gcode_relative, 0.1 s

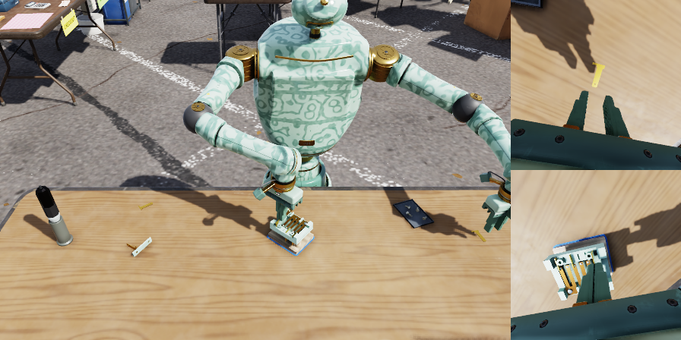R 532 -118 848, 0 0 -100, -67 -74 -1, 0. L 562 519 825, 0 -1 -100, -24 97 -1, 25. Base. Camera 1359 -204 1695, -78 1 -63, 1 100 0

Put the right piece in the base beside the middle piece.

T1 G91 G1 X-0.1 Y1.1 Z-1.5 A0.0 B0.0 C0.0 S0.1
